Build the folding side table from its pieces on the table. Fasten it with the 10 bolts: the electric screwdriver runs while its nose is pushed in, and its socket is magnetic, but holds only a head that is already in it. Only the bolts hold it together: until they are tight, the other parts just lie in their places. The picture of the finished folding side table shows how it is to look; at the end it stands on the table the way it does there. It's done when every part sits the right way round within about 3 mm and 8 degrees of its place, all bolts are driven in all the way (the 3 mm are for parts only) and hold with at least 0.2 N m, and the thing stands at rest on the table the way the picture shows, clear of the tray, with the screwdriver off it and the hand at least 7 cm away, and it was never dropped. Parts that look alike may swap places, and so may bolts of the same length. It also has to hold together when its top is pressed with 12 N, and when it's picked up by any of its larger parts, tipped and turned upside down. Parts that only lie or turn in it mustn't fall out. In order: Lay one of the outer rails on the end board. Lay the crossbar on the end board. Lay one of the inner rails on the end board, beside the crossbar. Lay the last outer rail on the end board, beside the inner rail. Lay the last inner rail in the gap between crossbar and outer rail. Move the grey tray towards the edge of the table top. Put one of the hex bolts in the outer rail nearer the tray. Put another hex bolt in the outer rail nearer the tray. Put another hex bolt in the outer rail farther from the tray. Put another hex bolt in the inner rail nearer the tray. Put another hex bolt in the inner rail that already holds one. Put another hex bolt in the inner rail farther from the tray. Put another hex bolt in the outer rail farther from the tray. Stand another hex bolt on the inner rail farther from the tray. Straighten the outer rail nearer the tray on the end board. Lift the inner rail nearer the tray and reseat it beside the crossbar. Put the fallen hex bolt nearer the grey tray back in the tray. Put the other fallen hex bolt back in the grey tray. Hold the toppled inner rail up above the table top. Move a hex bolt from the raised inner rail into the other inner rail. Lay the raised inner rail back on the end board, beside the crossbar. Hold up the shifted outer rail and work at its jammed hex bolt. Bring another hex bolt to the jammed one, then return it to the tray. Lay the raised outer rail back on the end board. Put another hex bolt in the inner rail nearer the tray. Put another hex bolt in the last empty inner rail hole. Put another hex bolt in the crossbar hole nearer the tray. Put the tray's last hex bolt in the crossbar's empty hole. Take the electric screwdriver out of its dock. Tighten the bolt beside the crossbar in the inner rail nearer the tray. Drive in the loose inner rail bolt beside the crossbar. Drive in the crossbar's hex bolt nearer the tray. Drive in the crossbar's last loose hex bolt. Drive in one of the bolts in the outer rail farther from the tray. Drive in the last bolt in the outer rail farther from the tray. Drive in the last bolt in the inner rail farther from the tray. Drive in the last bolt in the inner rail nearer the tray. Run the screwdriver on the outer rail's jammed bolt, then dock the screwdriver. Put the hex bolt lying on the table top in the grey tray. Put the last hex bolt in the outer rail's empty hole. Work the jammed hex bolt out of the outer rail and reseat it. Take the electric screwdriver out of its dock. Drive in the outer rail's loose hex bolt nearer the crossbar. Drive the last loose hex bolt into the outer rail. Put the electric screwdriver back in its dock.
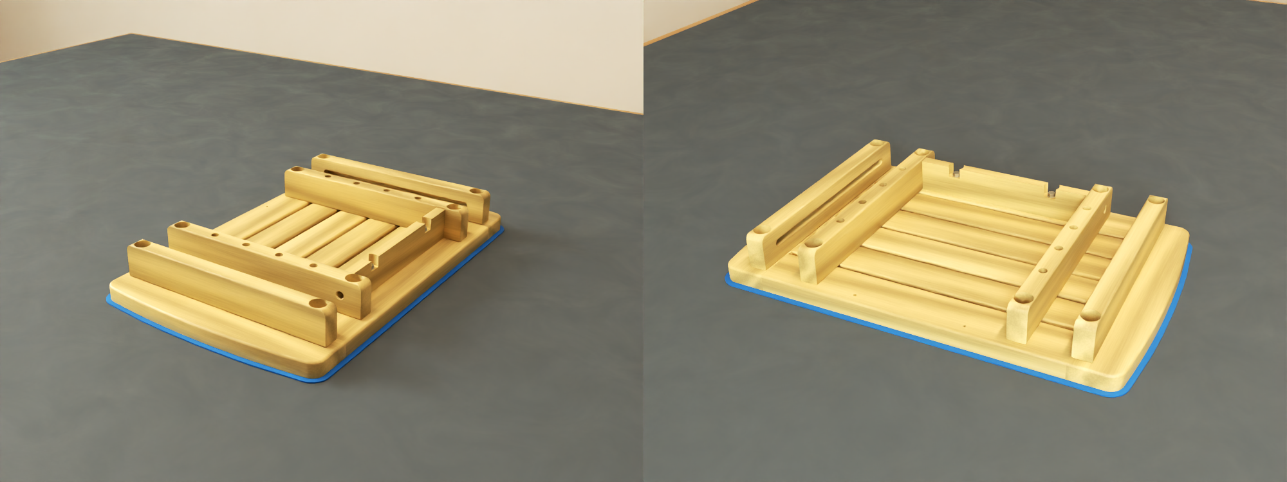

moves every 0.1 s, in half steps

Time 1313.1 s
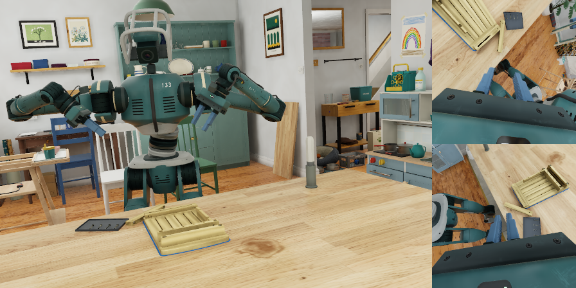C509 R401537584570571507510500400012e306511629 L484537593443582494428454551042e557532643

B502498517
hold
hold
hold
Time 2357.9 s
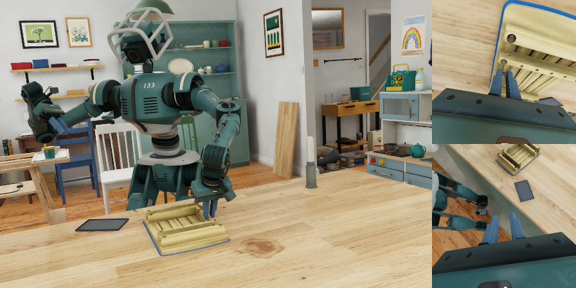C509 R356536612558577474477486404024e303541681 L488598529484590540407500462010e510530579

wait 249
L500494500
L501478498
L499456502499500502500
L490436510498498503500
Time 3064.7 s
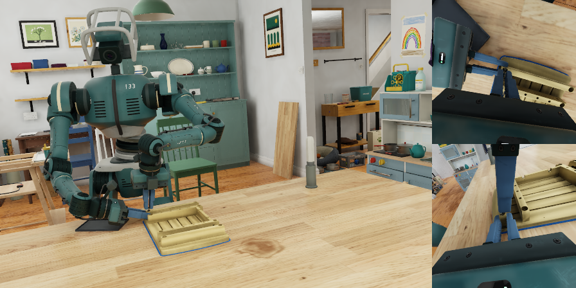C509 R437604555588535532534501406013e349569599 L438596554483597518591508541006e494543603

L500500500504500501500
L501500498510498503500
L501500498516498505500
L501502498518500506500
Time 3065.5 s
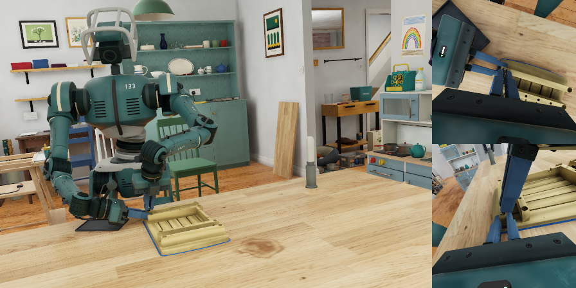C509 R437604555588535532534502406013e349569599 L439596553477590537590505543006e487543599

L501502498510498503500
L501500498506500502500
hold
hold
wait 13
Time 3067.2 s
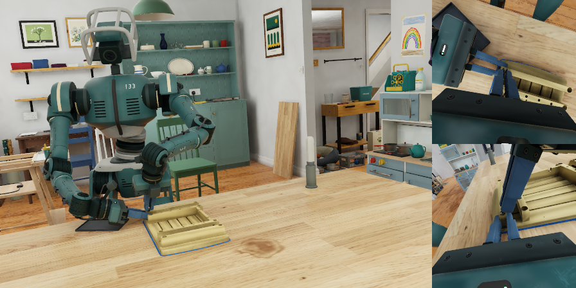C509 R437604555588535532534502406013e349569598 L439596553476588540590505544006e485542598

hold
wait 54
L500502500504500501500
L501502498510500503500
L501502498513500502500
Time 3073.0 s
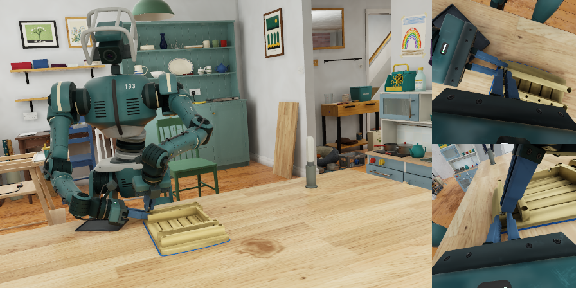C509 R437604555588535532534502406013e349569598 L439596552474586544590504544006e483542597

L500500500512500504500
L501502498512500504500
L501502498512500504500
L501502498509498502500
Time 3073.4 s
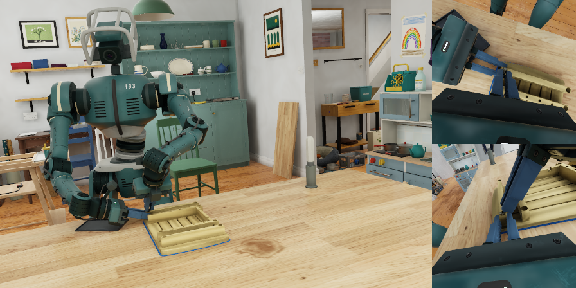C509 R437604555588535532534503406013e349569598 L439596552472582551590503544006e479541595

hold
hold
hold
hold
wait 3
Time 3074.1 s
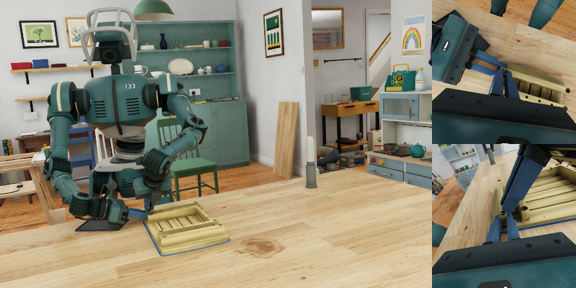C509 R437604555588535532534503406013e349569598 L439596552472581551589502545006e478541595

hold
hold
hold
hold
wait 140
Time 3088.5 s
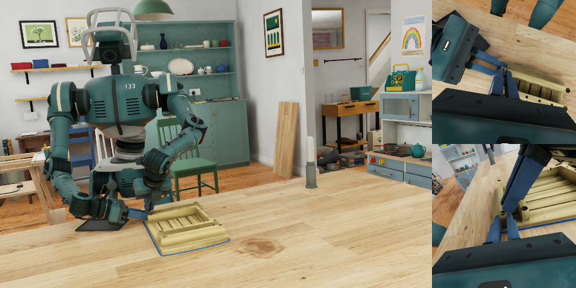C509 R437604555588535532534502406013e349569598 L439596552472581551589503545006e478541595

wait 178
L500504500500500500500
hold
hold
hold
hold
hold
hold
hold
hold
hold
hold
hold
hold
hold
hold
hold
hold
hold
hold
hold
hold
hold
hold
hold
hold
hold
hold
hold
hold
hold
hold
hold
hold
hold
hold
hold
hold
hold
hold
hold
hold
hold
hold
hold
hold
hold
hold
hold
hold
hold
hold
hold
hold
hold
hold
hold
hold
hold
hold
hold
hold
hold
hold
hold
hold
hold
hold
hold
hold
hold
hold
hold
hold
hold
hold
hold
hold
hold
hold
hold
hold
hold
hold
hold
hold
hold
hold
hold
hold
hold
hold
hold
hold
hold
hold
hold
hold
hold
hold
hold
hold
hold
hold
hold
hold
hold
hold
hold
hold
hold
hold
hold
hold
hold
hold
hold
hold
hold
hold
hold
hold
hold
hold
hold
hold
hold
hold
hold
hold
hold
hold
hold
hold
hold
hold
hold
hold
hold
hold
hold
hold
hold
hold
hold
L501504498500500500500
L500504497504500501500
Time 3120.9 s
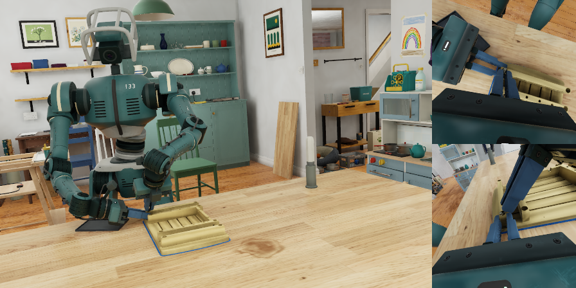C509 R437604555588535532534502406013e349569599 L439596552472580552589503545006e477541594

L500504497506500502500
L501502498506500502500
L501502498504500501500
hold
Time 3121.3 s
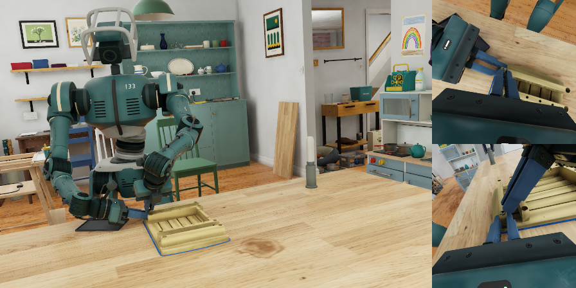C509 R437604555588535532534502406013e349569598 L439596552471578556589502545006e474541593

hold
hold
hold
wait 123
L500502500497500498500
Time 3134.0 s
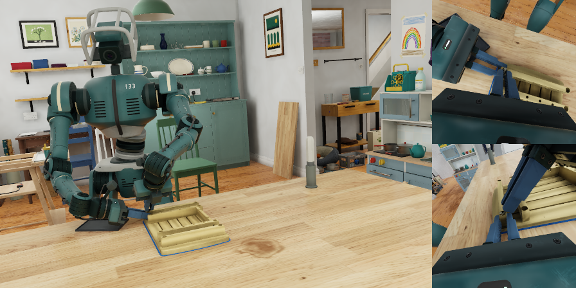C509 R437604555588535532534502406013e349569599 L439596552471578556589502545006e474540593

L500502500488500496500
L499502502482500494500
L499502502479500494500
L499502502479500494500
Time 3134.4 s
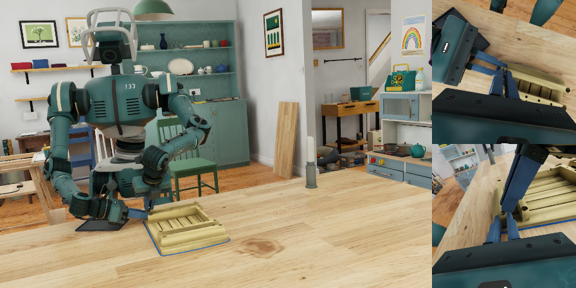C509 R437604555588535532534501406013e349569599 L439596553474585545590504544006e481542596

L499500502479500494500e539500515
L500500500484502495500
L500498500487502498500
L500498500491500498500
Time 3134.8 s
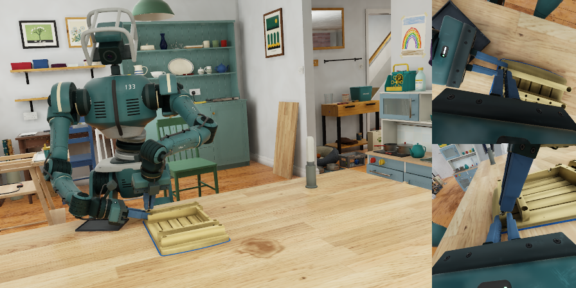C509 R437604555588535532534501406013e348570599 L439596553477591535590506543006e487542599

hold
L500500500
hold
hold
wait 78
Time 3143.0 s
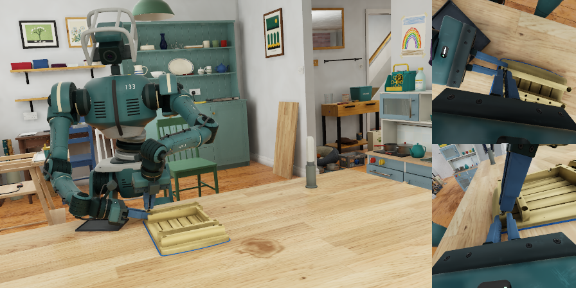C509 R437604555588535532534501406013e348570599 L439596553478591535590506543006e488542599

L500500500498498499500
hold
L500498500496490499500
L502498501494478498500
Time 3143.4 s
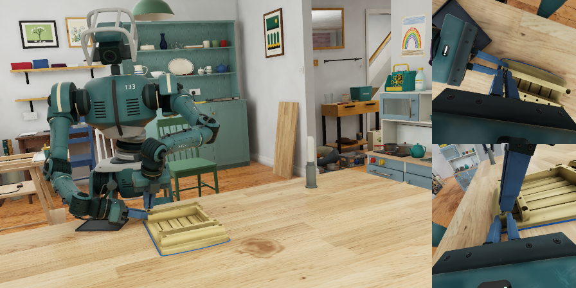C509 R437604555588535532534501406013e348570599 L439595553477592531588506548006e489542600

L503498502492470497500
L503500502494468498500
L502500501497468498500
L502500501497468498500
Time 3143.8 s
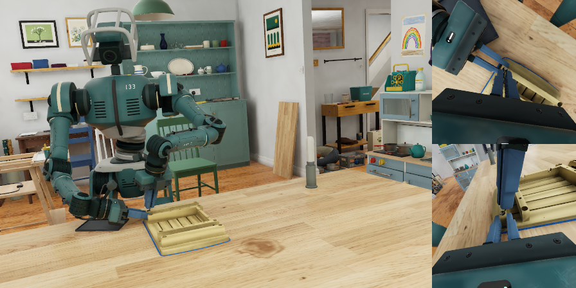C509 R437604555588535532534501406013e348570599 L439595553472594522574506567006e495544604

L502502504497468498500
L502502504498468499500
L502502501500470500500
L502502501500474500500
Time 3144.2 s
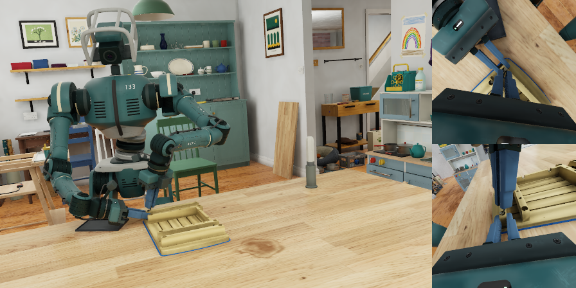C509 R437604555588535532534501406013e348570599 L439595554469594514557507582006e498545608

L502500501500480500500
hold
hold
hold
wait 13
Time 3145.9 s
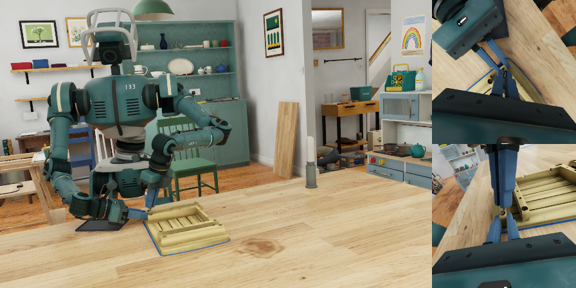C509 R437604555588535532534501406013e348570599 L440595554468594512551507585006e500546610

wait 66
L503502500
hold
hold
L504502501502500501500
hold
hold
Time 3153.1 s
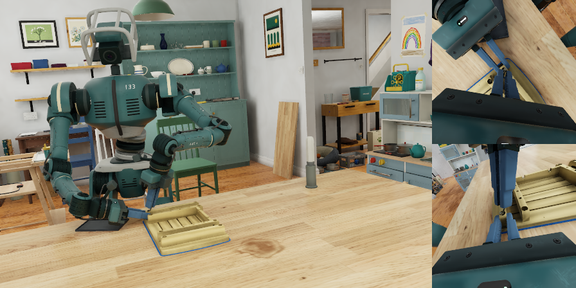C509 R437604555588535532534501406013e349570599 L440595554467593512551507585006e500546610

hold
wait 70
L503504500502500501500
L503504500506498505500
L502504501508498509500
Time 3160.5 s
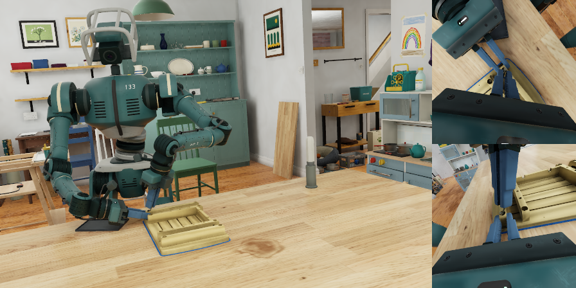C509 R437604555588535532534501406013e349570599 L440595554464592514551507586006e500546610

L502502501508500509500
L502502501510500510500
L502504501509500512500
L503504500509500512500
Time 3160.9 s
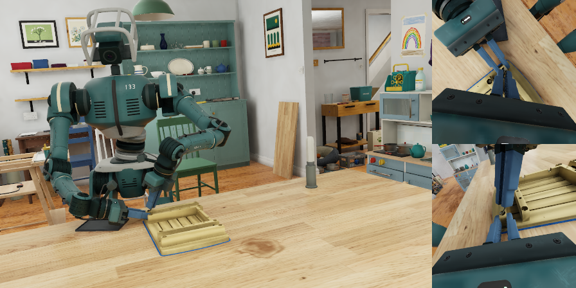C509 R437604555588535532534501406013e348570599 L440595554457588519550506586006e499547610

L503504500510500510500
L503504500507500508500
hold
L502502501502500501500
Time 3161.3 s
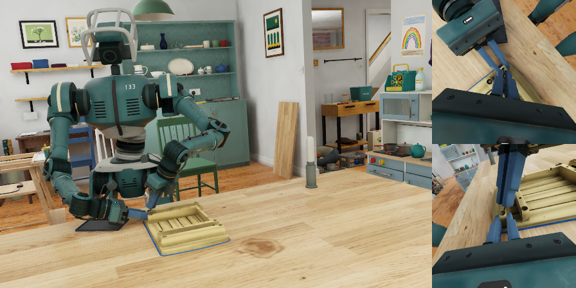C509 R437604555588535532534502406013e349569598 L440596554452585523550505587006e498548610

hold
hold
hold
hold
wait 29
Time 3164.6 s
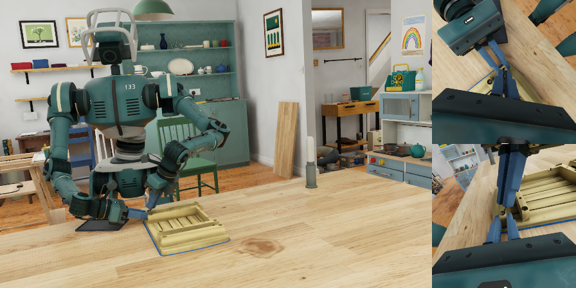C509 R437604555588535532534501406013e349570599 L440596554452585523550505587006e498548610

hold
hold
hold
hold
hold
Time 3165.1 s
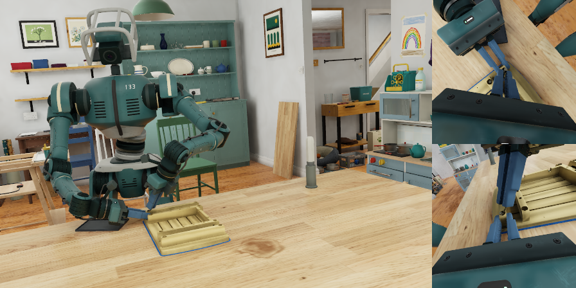C509 R437604555588535532534501406013e349570599 L440596554452584523550505587006e498548610

hold
hold
hold
hold
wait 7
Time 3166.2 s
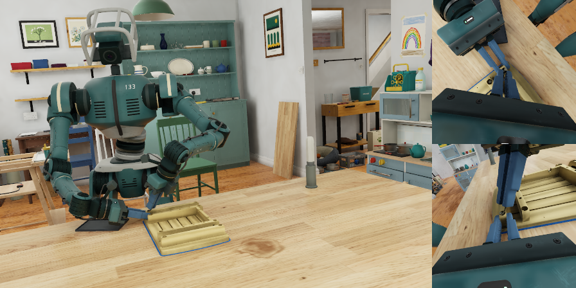C509 R437604555588535532534501406013e348570599 L440596554451584523550505587006e498548610

hold
hold
hold
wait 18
L503502502
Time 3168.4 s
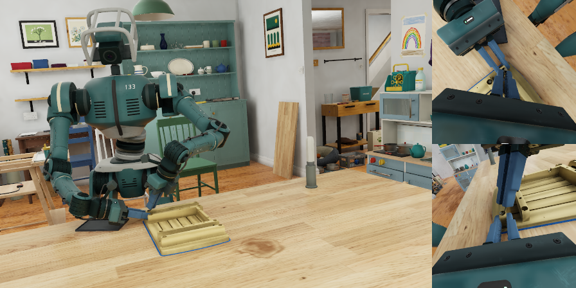C509 R437604555588535532534501406013e349570599 L440596554451584523550505587006e498548610

L503502502505500504500
L504502501508500506500
L504502501510500507500
L504502501507500508500
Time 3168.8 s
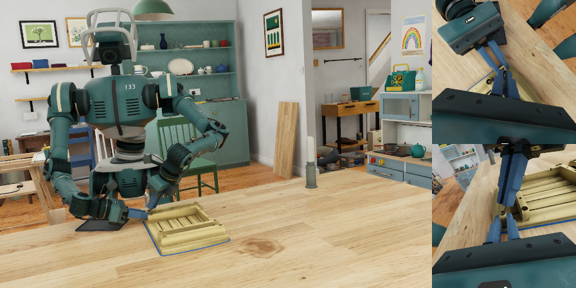C509 R437604555588535532534501406013e349570599 L441596554447580527549503587006e497549609

hold
hold
hold
hold
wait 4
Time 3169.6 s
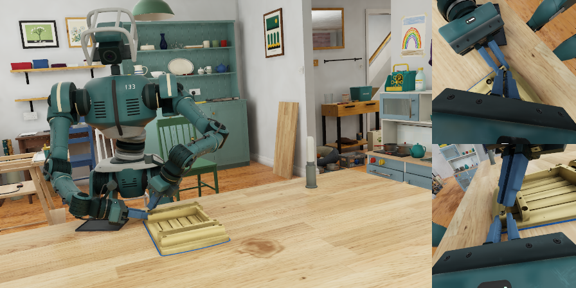C509 R437604555588535532534501406013e349570599 L441596554446579527549504587006e497549609

hold
hold
hold
hold
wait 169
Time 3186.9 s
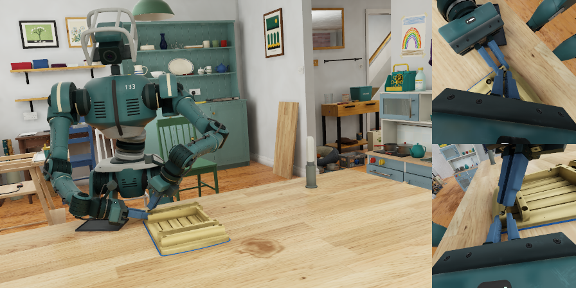C509 R437604555588535532534501406013e349570599 L441596554446579527549504587006e497549609

L503500500498500496500
L501500498496502492500e505488496
L501498498493504490500
L501496498491508488500
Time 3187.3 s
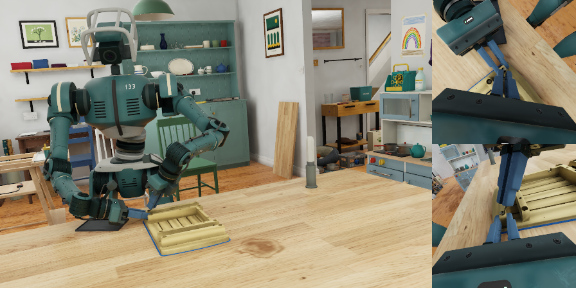C509 R437604555588535532534501406013e349569599 L441596554451583525551504586006e498547609

L500494497491516488500
L498494496491524488500
L495496496492530491500
L495496496492532494500
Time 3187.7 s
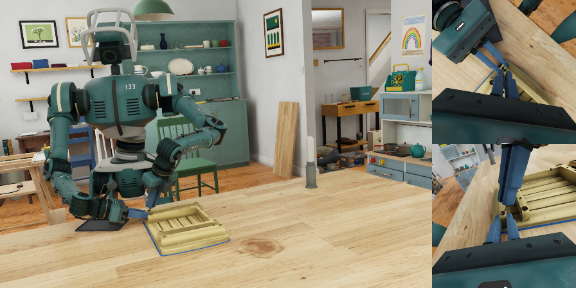C509 R437604555588535532534501406013e349569599 L440594553462588528566505575006e495545605

L496498499494532495500
L496500499492532494500
L494500501492534494500
L496500499492534497500
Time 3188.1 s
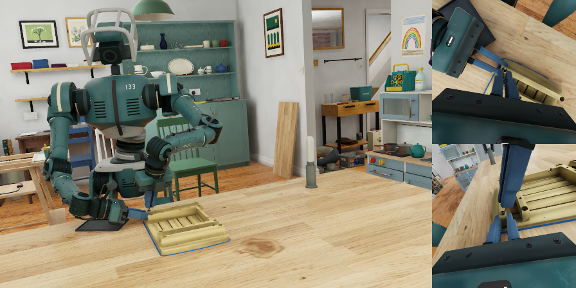C509 R437604555588535532534501406013e349569599 L439594553473591531583505555006e491543602

L496500499494530498500
L498502499494526498500
L498500499497518498500
hold
